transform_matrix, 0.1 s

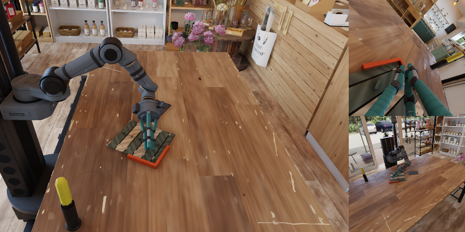R 614 -308 59, 3 -93 -37, -1 -37 93, 9. Base. Camera 624 -1090 802, 9 80 -60, 100 -6 6
matrix: 1.000 -0.011 0.028 0.614 0.022 -0.368 -0.929 -0.308 0.020 0.930 -0.368 0.059; gripper: 0.009
base: 0.000 0.000 0.000

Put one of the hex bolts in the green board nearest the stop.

matrix: 0.999 0.008 0.033 0.613 0.034 -0.349 -0.937 -0.312 0.004 0.937 -0.349 0.046; gripper: 0.008
